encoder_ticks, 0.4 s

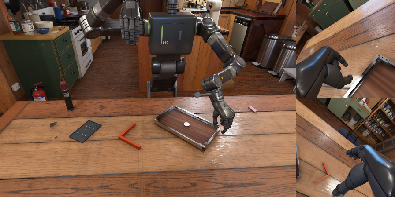R joints 101 48 -56 106 -105 107 -130, 462 -230 480, 0 0 -100, 100 0 0, 96, tips 15 -12 123, 21 106 124, 4 106 125, -13 107 122, -28 104 102. L joints 57 24 -65 80 18 -81 75, 603 158 90, 7 3 -100, -91 -41 -8, 14, tips 15 -27 124, 15 -67 125, 7 -43 74, -10 -40 66, -22 -39 59. Torso joints 320. Base. Camera 1195 -221 658, -84 5 -54, 6 100 0
3192,2593,1413,3249,857,3262,568,96,15,-12,123,21,106,124,4,106,125,-13,107,122,-28,104,102,2693,2320,1304,2964,2248,1127,2906,14,15,-27,124,15,-67,125,7,-43,74,-10,-40,66,-22,-39,59,320,0,0,2048

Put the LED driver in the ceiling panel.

3193,2592,1413,3247,856,3262,567,96,15,-12,123,21,106,124,4,106,125,-13,107,122,-28,104,102,2655,2508,1318,3106,2370,1290,2714,14,15,-27,124,15,-67,125,7,-44,74,-10,-40,65,-22,-39,59,320,0,0,2048
